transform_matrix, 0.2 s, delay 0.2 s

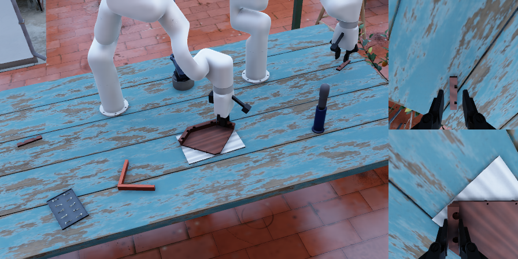R 353 80 47, 1 0 -100, 75 -66 0, 16. L 148 707 76, 0 0 -100, -86 -51 0, 32. Camera 1536 -289 1113, -73 15 -67, 27 96 -7
right matrix: 0.660 0.752 0.006 0.353 0.752 -0.660 0.000 0.080 0.004 0.004 -1.000 0.047; gripper: 0.016
left matrix: 0.511 -0.860 -0.001 0.148 -0.860 -0.511 -0.001 0.707 0.000 0.002 -1.000 0.076; gripper: 0.032

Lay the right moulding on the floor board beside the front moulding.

right matrix: 0.660 0.752 0.006 0.353 0.752 -0.660 0.001 0.080 0.005 0.004 -1.000 0.049; gripper: 0.000
left matrix: 0.511 -0.860 -0.002 0.148 -0.860 -0.511 0.000 0.707 -0.001 0.002 -1.000 0.076
